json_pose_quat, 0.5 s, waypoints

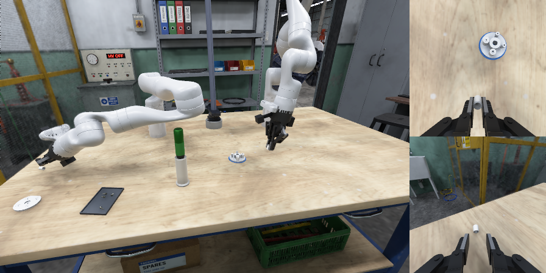R 356 -710 59, -44 -75 -50, -87 50 0, 30. L 436 145 77, -4 -17 -98, -100 -3 5, 13. Camera 1072 -216 415, -91 13 -40, 16 99 -2
{"right": {"position": [0.356, -0.710, 0.059], "rotation": [0.436, 0.433, -0.748, 0.250], "gripper": 0.030}, "left": {"position": [0.436, 0.145, 0.077], "rotation": [0.075, 0.716, -0.692, 0.044], "gripper": 0.013}}

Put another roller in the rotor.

{"right": {"gripper": 0.029}, "left": {"position": [0.403, 0.088, 0.083], "rotation": [0.138, 0.902, -0.408, 0.027], "gripper": 0.000}}
